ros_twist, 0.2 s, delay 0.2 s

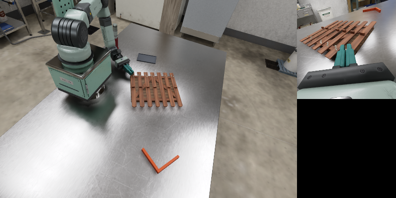R 183 228 42, 89 -40 -20, -41 -91 0, 6. Camera 527 -560 773, -16 64 -75, 92 37 12

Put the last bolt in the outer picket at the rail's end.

twist: {linear: {x: 0.000, y: 0.000, z: -0.006}, angular: {x: 0.00, y: 0.00, z: 0.00}}
gripper: {position: 0.000}
